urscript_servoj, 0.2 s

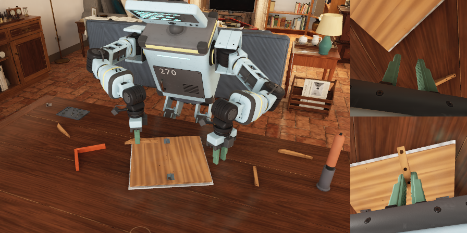R joints 123 9 -102 73 -84 79 129, 566 -13 81, 0 1 -100, -91 -42 -1, 10. L joints 98 47 -61 84 -106 100 -89, 580 339 88, 1 0 -100, -86 51 -1, 30. Torso joints 361. Base. Camera 1484 485 784, -82 -29 -50, -34 94 1
servoj([2.1511, 0.1542, -1.7880, 1.2824, -1.4613, 1.3798, 2.2468]) # right
rq_move(232) # right
servoj([1.7105, 0.8167, -1.0715, 1.4660, -1.8575, 1.7392, -1.5475]) # left
rq_move(186) # left
set_torso([0.361])
set_base([0.000, 0.000, 0.0000])

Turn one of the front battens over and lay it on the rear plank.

rq_move(255) # right
servoj([1.6881, 0.9409, -1.0689, 1.5376, -1.8207, 1.7227, -1.8326]) # left
